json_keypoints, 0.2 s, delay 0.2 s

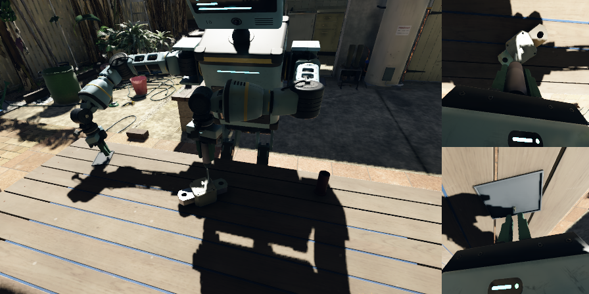R 345 -609 35, -9 22 -97, -91 -41 0, 12. L 464 -42 194, 0 0 -100, -17 -98 0, 33. Base. Camera 1108 221 690, -79 -26 -55, -28 96 -4
{"right": {"points": [356.2, -635.8, 151.1, 359.3, -602.5, 34.8, 330.3, -615.5, 34.6]}, "left": {"points": [464.3, -42.1, 314.2, 459.7, -68.0, 194.2, 468.8, -16.1, 194.3]}, "base": [0.0, 0.0, 0.000]}

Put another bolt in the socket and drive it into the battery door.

{"right": {"points": [356.5, -635.9, 151.1, 359.6, -602.6, 34.7, 330.6, -615.6, 34.6]}, "left": {"points": [465.3, -42.2, 308.6, 463.5, -51.9, 188.6, 467.0, -32.2, 188.6]}, "base": [0.0, -0.1, 0.000]}
